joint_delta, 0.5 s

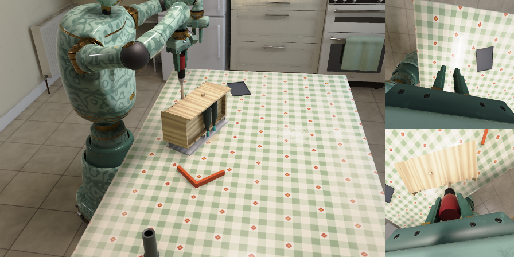R joints 116 34 -83 110 -115 124 59, 428 -121 1086, -1 0 -100, -40 -92 0, 36. L joints 92 79 -68 121 143 -129 -6, 398 375 1013, 0 0 -100, 100 -9 0, 20. Torso joints 276. Base. Camera 793 -1544 1723, -19 82 -54, 98 20 -4

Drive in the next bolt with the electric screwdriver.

R521504468504530462515490 L509499490498499503498500
